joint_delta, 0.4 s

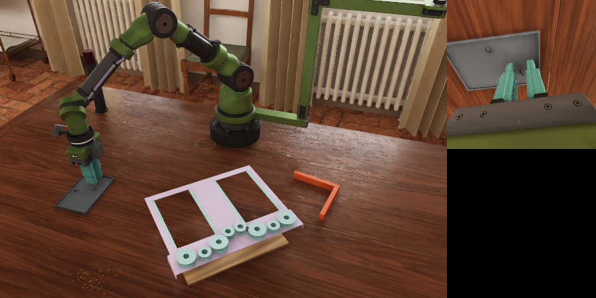R joints 36 43 -2 88 -13 60 -153, 380 -291 788, -1 3 -100, -99 -12 1, 20. Camera 1028 359 1478, -76 -30 -58, -35 93 -1

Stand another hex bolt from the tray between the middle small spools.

R526503535491466509375500
